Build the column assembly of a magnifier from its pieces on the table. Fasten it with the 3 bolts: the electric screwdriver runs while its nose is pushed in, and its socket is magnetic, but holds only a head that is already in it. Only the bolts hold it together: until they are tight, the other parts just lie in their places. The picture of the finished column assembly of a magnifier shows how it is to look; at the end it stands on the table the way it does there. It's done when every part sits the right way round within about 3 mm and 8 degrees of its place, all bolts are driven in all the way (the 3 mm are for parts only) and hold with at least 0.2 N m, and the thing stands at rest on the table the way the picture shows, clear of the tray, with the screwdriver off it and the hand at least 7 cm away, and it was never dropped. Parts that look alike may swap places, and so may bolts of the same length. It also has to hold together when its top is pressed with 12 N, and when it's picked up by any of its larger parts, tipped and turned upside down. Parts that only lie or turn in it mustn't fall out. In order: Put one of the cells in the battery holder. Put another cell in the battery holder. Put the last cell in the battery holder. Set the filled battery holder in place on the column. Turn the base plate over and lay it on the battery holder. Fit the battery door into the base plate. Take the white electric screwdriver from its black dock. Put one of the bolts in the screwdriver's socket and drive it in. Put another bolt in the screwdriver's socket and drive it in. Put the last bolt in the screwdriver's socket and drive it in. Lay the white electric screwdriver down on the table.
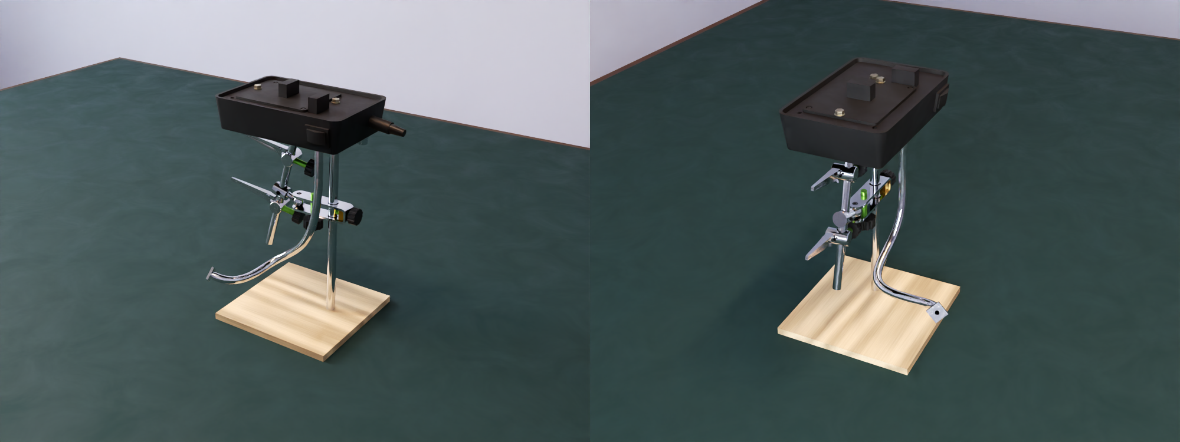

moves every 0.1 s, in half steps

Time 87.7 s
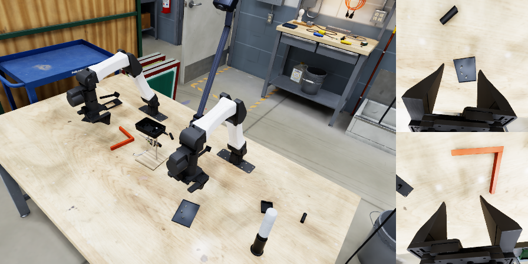C536 R401704533502600502578499437075 L516706441501600502578500437075

hold
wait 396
L499502508500494500500
L499504518498486500497
L502512533498472498500
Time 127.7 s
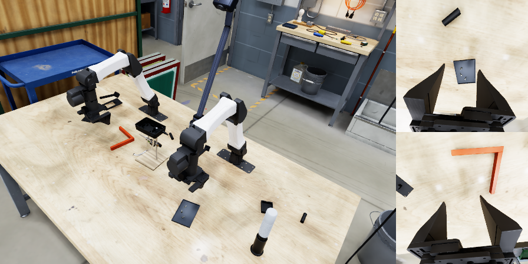C536 R401704533502600502578499437075 L516707443501600502582500442072

L503516549498460500497
L503522563496446499500
L506526572496438499497
L508534572496436499500
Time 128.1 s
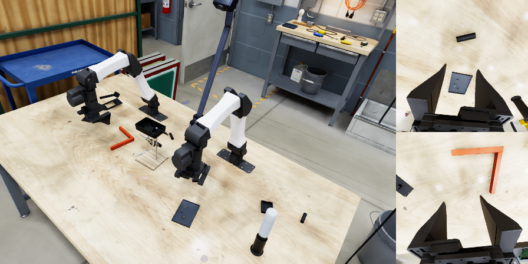C536 R401704533502600502578499437075 L517712456502600501597499477066

L513540567496438499500
L512540557498448500500
L513536543498460500500
L508526524498476500500
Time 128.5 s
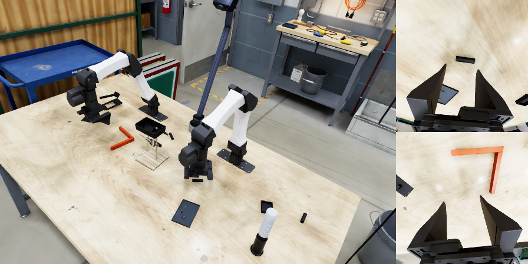C536 R401704533502600502578499437075 L519719466502600500600498509066

L506518513498488500503
L501510504
L502504502500500500496
L500500500500500500500
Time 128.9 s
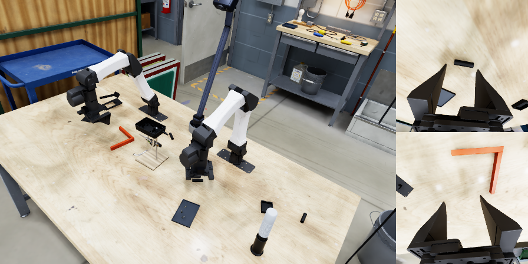C536 R401704533502600502578499437075 L520721466502600500599498512065

hold
L500500500
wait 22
L502502500500500500503
L504508499502500500500
L506512499502500500494
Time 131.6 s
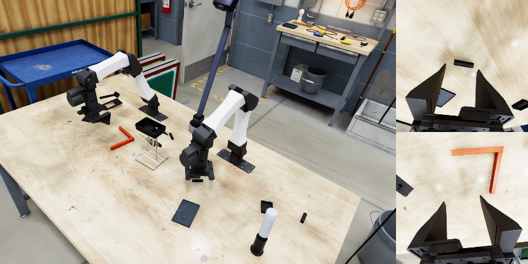C536 R401704533502600502578499437075 L520721466502600501599498512068

L508516499502500500500
L508520499502500500494
L506522499
L504522499502502502500
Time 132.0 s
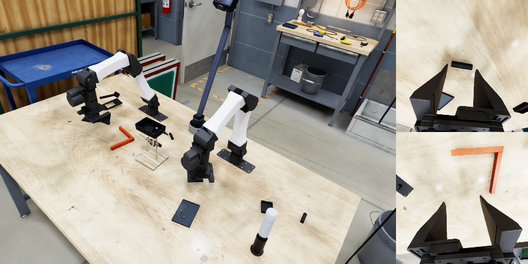C536 R401704533502600502578499437075 L521725466502600501599498513060

L502518500
L502516502
L502512502
L502508500502500500503
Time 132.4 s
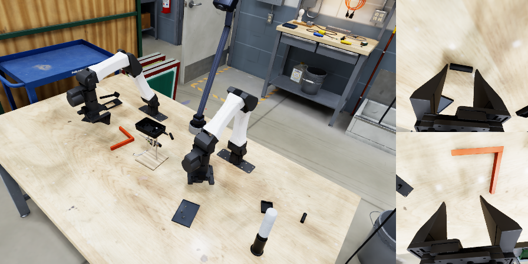C536 R401704533502600502578499437075 L522727466501600501599499512060

hold
L502504502502500498496
L500504502502500498477
hold
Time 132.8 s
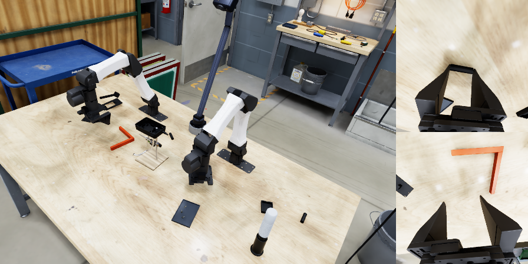C536 R401704533502600502578499437075 L522728466501600502599499511049

hold
hold
L500502500500500500500
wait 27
L500494498500498500500
L499484494498498502500
L504474489498494502500
L514466480498486500500
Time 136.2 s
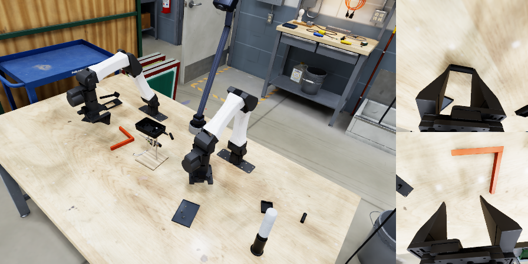C536 R401704533502600502578499437075 L522726466501600502599499513049

L532462469501476496500
L550460458501466494500
L569464451504456490500
L582468451506450489500
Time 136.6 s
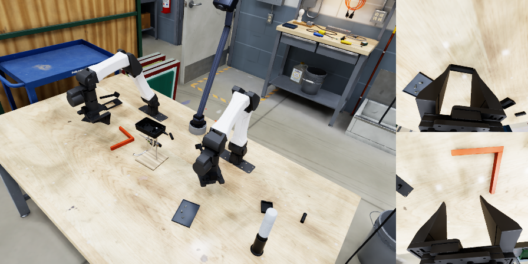C536 R401704533502600502578499437075 L531719458505600504594494534049

L593472455508444489500
L598476460510442490500
L598480462510444490500
L598484462508444491500
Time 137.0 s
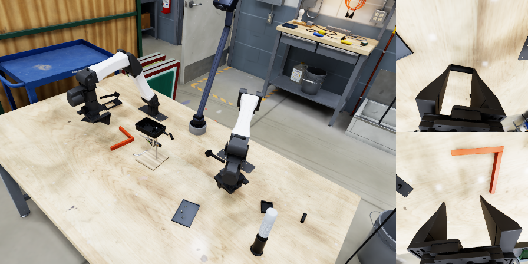C536 R401704533502600502578499437075 L550714450509599512574485566049

L599492458505446493500
L597500456505448495500
L597506454503452496500
L601508459503452496500
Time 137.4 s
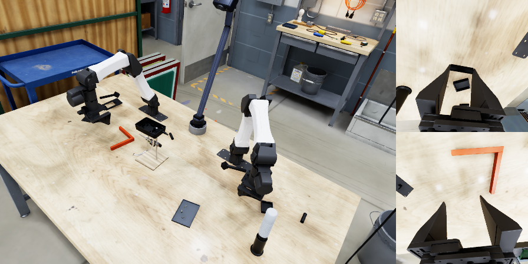C536 R401704533502600502578499437075 L569714441507598517545481587049

L600510465503454496500
L597516470503458496500
L583518480501466496500
L567518489500474498500
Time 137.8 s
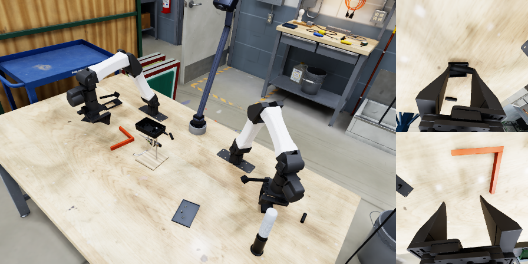C536 R401704533502600502578499437075 L587716435504598520519480596049

L543516495502482500500
L524516500
L510512504502496498500
L504508503
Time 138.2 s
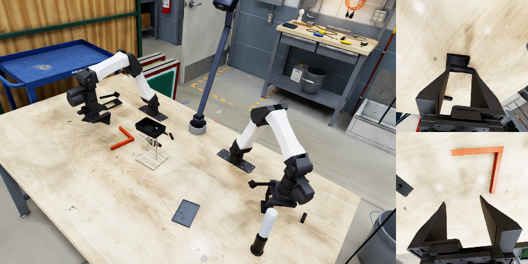C536 R401704533502600502578499437075 L592719435502598521511479597049

hold
hold
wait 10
L498508500
L492512499500500502500
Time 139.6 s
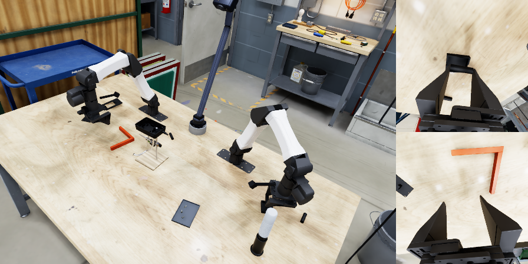C536 R401704533502600502578499437075 L592719435502598521511479597049

L490516498
L488516498
L490516498
L494518499
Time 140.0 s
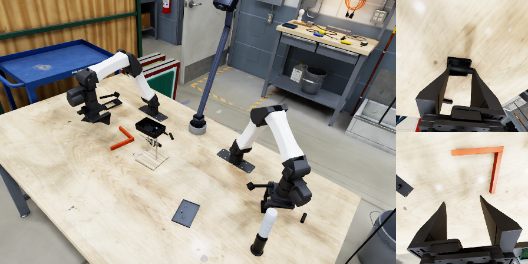C536 R401704533502600502578499437075 L590722434502598520511480597049

L496518499
L494514499
L494508497
L495502493
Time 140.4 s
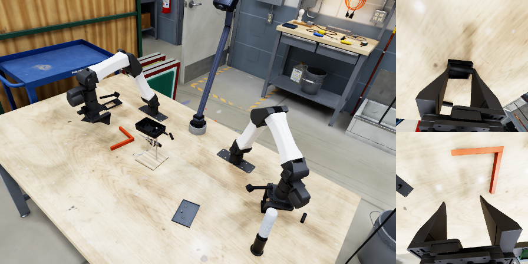C536 R401704533502600502578499437075 L590724434502598521511479597049

L497500491498500502500
L497498491496502501500
L497500495494502501500
L500502498489500502500
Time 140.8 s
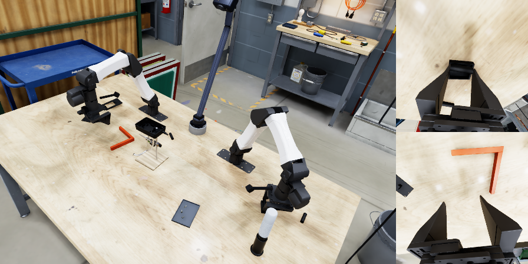C536 R401704533502600502578499437075 L590724433501598519511481597049

L498502498483500503500
L500500498481500503500
L500500498483500503500
L500502498485500503500
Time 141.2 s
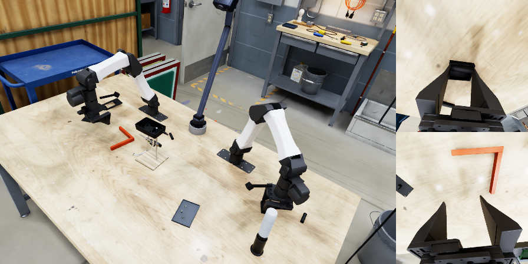C536 R401704533502600502578499437075 L590724433500600509512491599049

L500504500487500504500
L500504500487500502500
L500506500
L500508502
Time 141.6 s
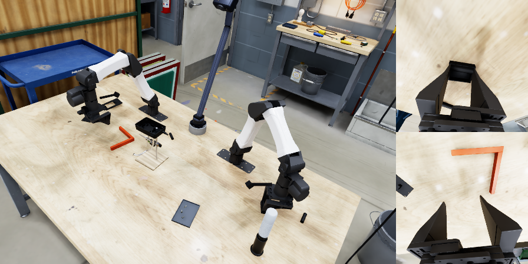C536 R401704533502600502578499437075 L590726433499600502512498599049

L500508502500500502500
L500508502
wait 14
L500504500
L500500500
L502498500
